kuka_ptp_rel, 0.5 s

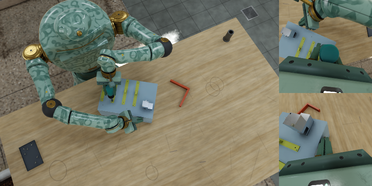R joints 112 6 -104 64 143 -50 150, 626 122 129, 7 70 -71, 100 -9 0, 2. L joints 122 25 -70 117 131 -117 109, 468 32 292, 38 -22 -90, -41 -91 5, 33. Torso joints 180. Base. Camera 864 8 1384, -29 13 -95, 43 90 0

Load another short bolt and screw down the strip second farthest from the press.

R: PTP_REL {A1 0.10, A2 0.14, A3 -0.04, A4 0.29, A5 -0.08, A6 0.14, A7 0.08}
R: GRIP(0.0)
L: PTP_REL {A1 2.49, A2 -2.66, A3 -2.27, A4 -1.33, A5 1.24, A6 -1.37, A7 0.88}
L: GRIP(1.2)
